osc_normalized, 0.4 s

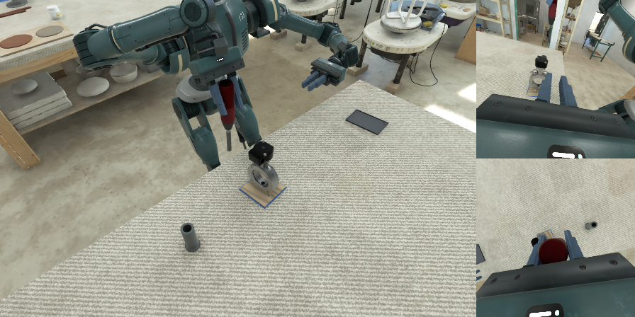R 516 -290 424, 45 -3 -89, -5 -100 1, 35. L 447 74 287, 1 -99 -13, -100 -1 0, 16. Base. Camera 976 -605 836, -56 40 -73, 62 78 -5

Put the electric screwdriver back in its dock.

[0.070, -0.509, -0.006, 0.002, 0.007, -0.194, 0.99, -0.095, 0.309, 0.166, -0.062, 0.004, 0.002, 0.71, 0.000, 0.000, 0.000]
